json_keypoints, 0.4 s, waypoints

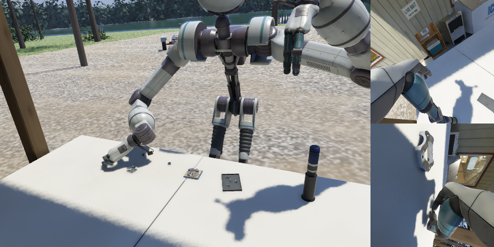R 608 -468 11, -15 -84 -53, 98 -18 0, 0, tips 25 44 133, 27 73 135, 8 56 79. L 590 378 508, 0 0 -100, -100 0 0, 119, tips 21 14 152, 30 -130 154, 6 -130 154. Base. Camera 1448 436 675, -81 -43 -39, -43 90 -8
{"right": {"points": [626.7, -368.2, 74.0, 598.3, -466.6, 10.7, 618.4, -470.2, 10.6], "thumb": [24.7, 43.8, 133.1], "index": [26.9, 73.5, 135.1], "middle": [8.4, 55.7, 79.0]}, "left": {"points": [590.8, 377.2, 627.8, 520.9, 377.5, 508.0, 659.9, 377.5, 507.6], "thumb": [21.4, 13.5, 151.9], "index": [29.9, -129.6, 153.6], "middle": [5.8, -130.1, 154.5]}, "base": [0.0, 0.0, 0.000]}

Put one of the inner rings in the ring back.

{"right": {"points": [628.9, -360.4, 88.7, 597.2, -458.2, 25.4, 623.9, -463.0, 25.3], "thumb": [24.8, 37.6, 133.1], "index": [26.6, 79.2, 134.9], "middle": [8.4, 54.2, 86.0]}, "left": {"points": [591.1, 377.2, 627.6, 521.2, 377.5, 507.8, 660.2, 377.5, 507.3]}, "base": [0.2, -0.2, 0.000]}
